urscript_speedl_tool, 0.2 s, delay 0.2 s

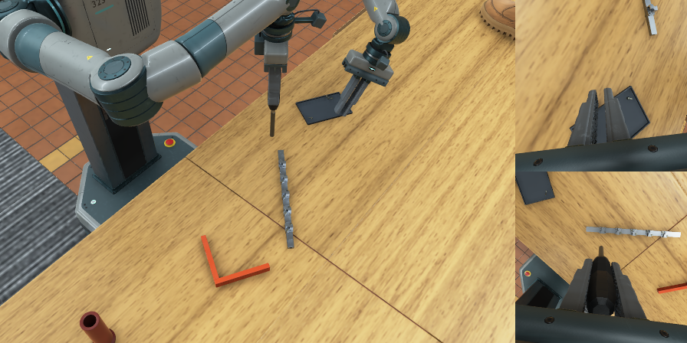R 41 751 808, 0 100 0, -4 0 -100, 28. L 246 957 965, -40 88 -24, -91 -40 4, 11. Base. Camera 1020, 0 79 61, 100 0 0

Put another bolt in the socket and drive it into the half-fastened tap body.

speedl(in_tool([0.000, 0.000, 0.000, 0.00, 0.00, 0.00]), a=5) # right
rq_move(216) # right
speedl(in_tool([-0.107, -0.028, -0.019, 0.48, -0.05, -0.95]), a=5) # left
rq_move(233) # left
set_base([0.000, 0.000, 0.00])
